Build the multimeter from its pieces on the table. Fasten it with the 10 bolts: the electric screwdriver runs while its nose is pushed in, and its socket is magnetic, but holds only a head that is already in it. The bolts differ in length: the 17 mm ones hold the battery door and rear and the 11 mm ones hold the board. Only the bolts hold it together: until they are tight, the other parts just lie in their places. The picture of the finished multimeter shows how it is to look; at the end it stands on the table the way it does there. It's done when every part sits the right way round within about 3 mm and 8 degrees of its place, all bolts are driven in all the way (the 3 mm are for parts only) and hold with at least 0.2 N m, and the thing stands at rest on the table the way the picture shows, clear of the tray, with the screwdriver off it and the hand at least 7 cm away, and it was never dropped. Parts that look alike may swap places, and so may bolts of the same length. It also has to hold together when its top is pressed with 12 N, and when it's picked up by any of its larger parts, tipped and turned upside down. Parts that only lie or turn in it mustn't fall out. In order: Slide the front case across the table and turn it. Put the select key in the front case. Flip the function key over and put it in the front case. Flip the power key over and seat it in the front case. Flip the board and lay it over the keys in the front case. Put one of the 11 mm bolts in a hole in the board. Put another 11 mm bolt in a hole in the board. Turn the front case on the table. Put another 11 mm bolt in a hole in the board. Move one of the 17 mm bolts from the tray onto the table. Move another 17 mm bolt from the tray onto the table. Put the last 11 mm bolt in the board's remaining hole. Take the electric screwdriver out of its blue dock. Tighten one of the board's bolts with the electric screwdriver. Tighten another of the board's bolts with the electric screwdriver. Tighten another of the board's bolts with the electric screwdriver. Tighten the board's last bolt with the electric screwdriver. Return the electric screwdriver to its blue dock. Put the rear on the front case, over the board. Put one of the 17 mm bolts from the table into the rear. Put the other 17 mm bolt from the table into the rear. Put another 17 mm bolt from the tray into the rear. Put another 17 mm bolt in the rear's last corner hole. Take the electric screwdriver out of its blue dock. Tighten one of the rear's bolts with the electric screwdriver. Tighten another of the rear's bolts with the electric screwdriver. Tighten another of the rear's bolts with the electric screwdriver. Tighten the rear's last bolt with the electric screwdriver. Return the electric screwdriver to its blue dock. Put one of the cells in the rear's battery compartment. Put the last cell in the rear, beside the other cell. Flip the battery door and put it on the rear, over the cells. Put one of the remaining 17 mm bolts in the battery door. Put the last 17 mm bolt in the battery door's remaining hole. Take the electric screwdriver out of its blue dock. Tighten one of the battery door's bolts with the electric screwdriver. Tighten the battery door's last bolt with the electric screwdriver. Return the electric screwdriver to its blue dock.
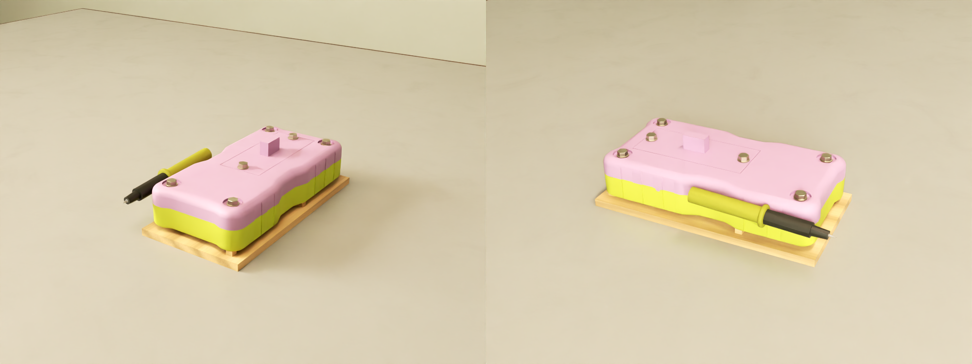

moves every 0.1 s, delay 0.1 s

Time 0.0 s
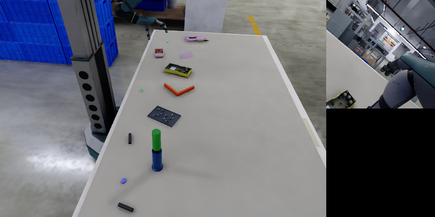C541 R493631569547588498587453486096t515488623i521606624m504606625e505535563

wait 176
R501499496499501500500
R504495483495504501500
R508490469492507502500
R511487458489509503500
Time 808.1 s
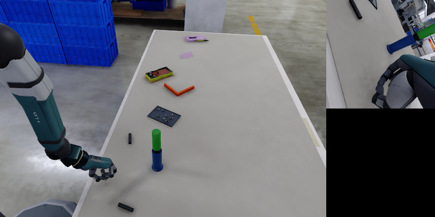C541 R444693368509597477596498529000t518538605i519553607m506545563e407554368

R502499498510514508500i500498499m500500501
R501499498510514508500m500500502
R502499498509515508500
R502499498509515508500t500501500m500500502
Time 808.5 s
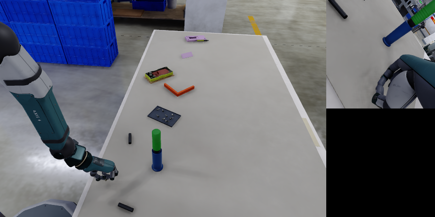C541 R444693367496599490599505510000t518538605i519553607m506545564e406551366

R501499498509515508500
R501500498508515508500
R501500498508516508500t500502499m500500501
R502500498508516508500
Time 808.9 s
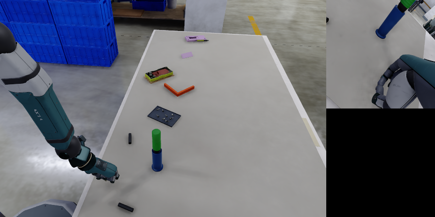C541 R444693367484598505598517490000t518538606i519553607m507544565e406550365

R501500498507516508500
R501500498506516508500m500500501
R500500498506516508500
R501500498506516508500
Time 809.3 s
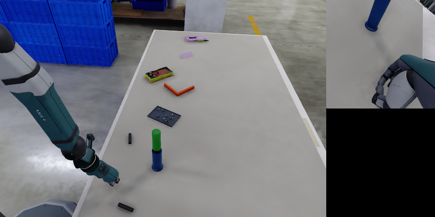C541 R444693367476595520590530470000t518538606i519553607m507544566e405549363

R500500498505517508500
R500500497505517508500
R500500497504517508500
R501500498504517508500
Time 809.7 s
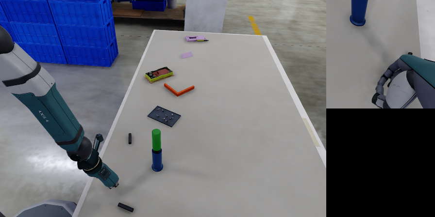C541 R444692367472590534577543452000t518538606i519553607m507544567e405550362

R500500498503517508500
R500500498503517508500
R500500498502517508500
R500500499502517508500
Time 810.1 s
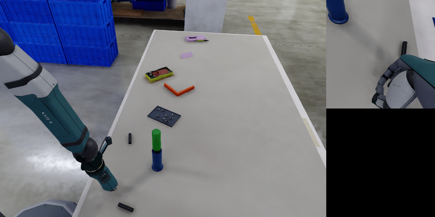C541 R444692367472584546557553438000t518538606i519553607m507544567e406551361

R499500499502517508500
R500500499501517508500
R500500499501517508500
R500500499500517509500
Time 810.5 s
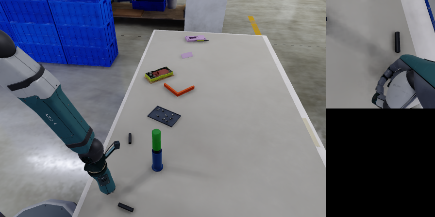C541 R444692367474580554537560429000t518538606i519553607m507544567e407553361

R499500499500517509500
R499500499499517509500
R500500500499517509500
R500500500498517509500
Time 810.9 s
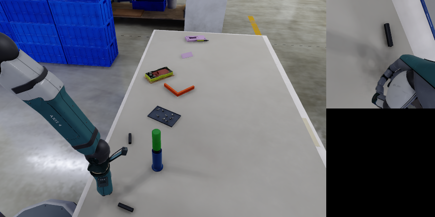C541 R444692366479577560510563423000t518538606i519553607m507544567e408555361

R499500500497516509500
R500499500497516509500
R500499500496516509500
R499500500496516509500
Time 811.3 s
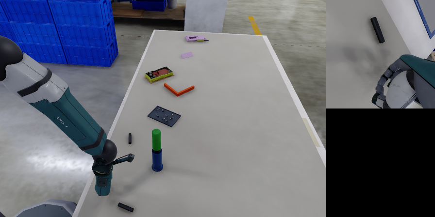C541 R444692366484577562480559422000t518538606i519553607m507544567e409557361

R499500500495516509500
R500499500494516509500
R500500500494516510500
R499500500494515510500
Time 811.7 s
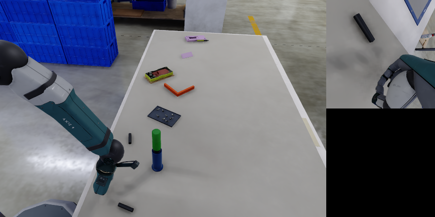C541 R444692366488579560457551425000t518538606i519553607m507544567e410561361

R500499500493515510500
R500499501492515509500
R500499501492514509500
R500500500493512508500
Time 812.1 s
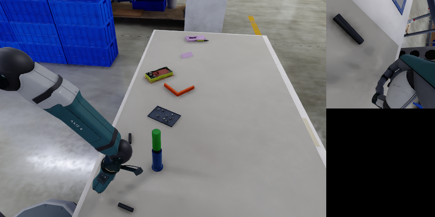C541 R444692366490584554433534434000t518538606i519553607m507544567e412565362

R500500500494509506500
R500500500497505504500
hold
R500499500500500500500
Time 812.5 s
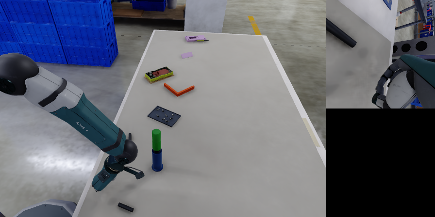C541 R444692366488586549424524440000t518538606i519553607m507544567e413569363

hold
hold
hold
R500503500
R500506500
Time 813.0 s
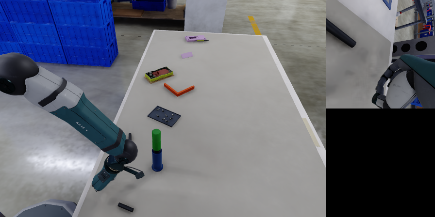C541 R444692366489586549424524440000t518538606i519553607m507544567e413569363

R500509500
R500509500
R500507500
R500503500
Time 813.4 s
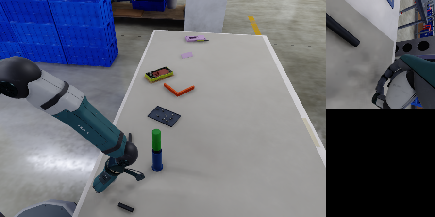C541 R444695366488586549424524440000t518538606i519553607m507544567e413572363

hold
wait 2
R500500500
R500502500
R500503500m500500501
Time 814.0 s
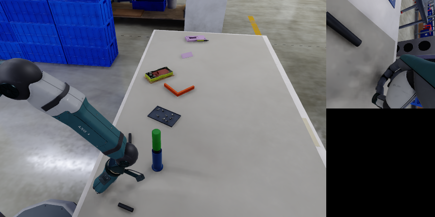C541 R444696366489586549424524440000t518538606i519553607m507544567e413573363

R500503500
R500503500t500501500
Rm500500501
hold
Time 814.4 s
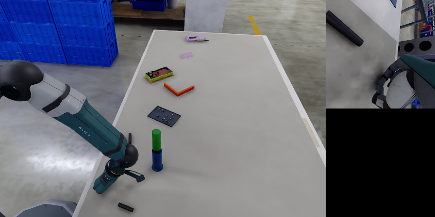C541 R444697366489586549424524440000t518538606i519553607m507544567e414574363

hold
hold
Rm500500501
Ri500499500
Rt500501500i500499500m499500500
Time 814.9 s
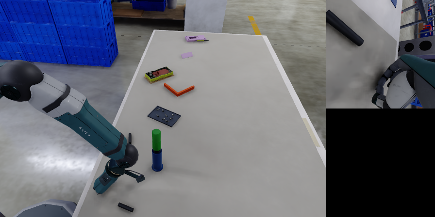C541 R444697366489586549424524440000t518538606i519553607m507544568e414574363

Rt500499500i500501500m500500499
Rt500497500i500503500
hold
Rt500499500
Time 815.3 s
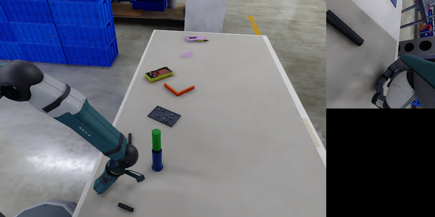C541 R444697366489586549424524440000t518537606i519553607m507544568e414574363

Rt500498500i499507500m500500501
Rt500498500i498508501m500499503
Rt500498500i498509501m500499504
hold
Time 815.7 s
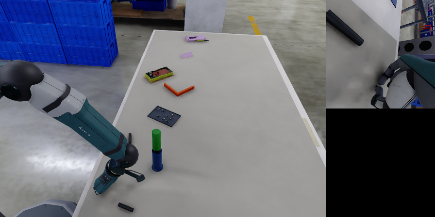C541 R444697366489586549424524440000t518535606i519557606m507544568e414574363

Rt500497500i499508501m500500502
Rm500500502
R499498499i499506502
R499486498501499499500m499501502
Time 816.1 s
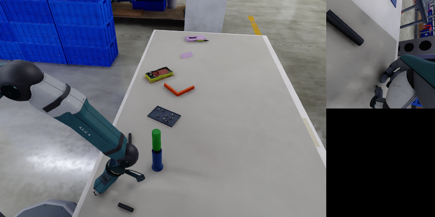C541 R444697366489586549424524440005t517533606i518563607m507543572e414574363

R500476497503497498500
R501480497505492495500i500497500m500500501
R501492496508488492500i501495499
R501500496508486491500
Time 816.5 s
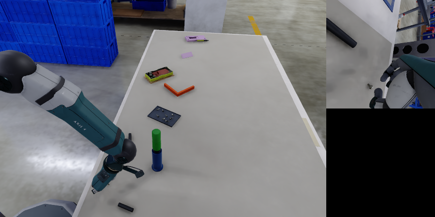C541 R444690366489585552428529437009t518531606i517567609m506544574e412566363

R501501495508486491500
R501501496507485491500
R500501496507485491500
R501501497506485491500
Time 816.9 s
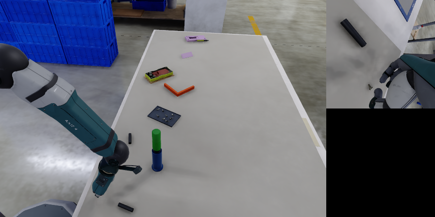C541 R444690364488580559447545428007t518531606i518563608m506543574e410562360

R501500497506485491500
R501500497505484491500
R501501497505484491500
R501501497504484491500
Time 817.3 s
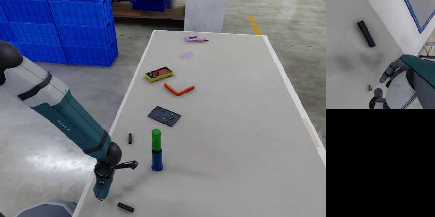C541 R444690363485577562470557423007t518531606i518563608m506543574e409558358

R500500497503484491500
R501500497503484491500
R501500497502484491500
R501500497502483492500
